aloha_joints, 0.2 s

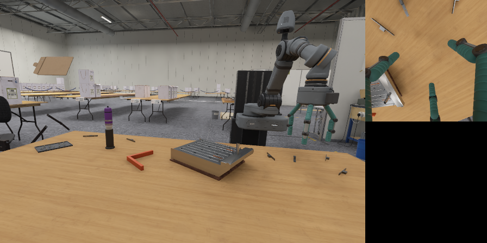R joints -17 10 23 93 -21 75 -15, 577 92 903, 0 0 -100, -1 100 0, 127. Torso joints 641. Base. Camera 1293 -252 1086, -96 -19 -19, -19 98 2
[-0.293, 0.167, 0.401, 1.623, -0.369, 1.317, -0.254, 0.99, 0.641, 0.000, 0.000, 0.000]

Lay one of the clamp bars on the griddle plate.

[-0.325, 0.183, 0.340, 1.788, -0.325, 1.191, -0.218, 0.70, 0.641, 0.000, 0.000, 0.000]
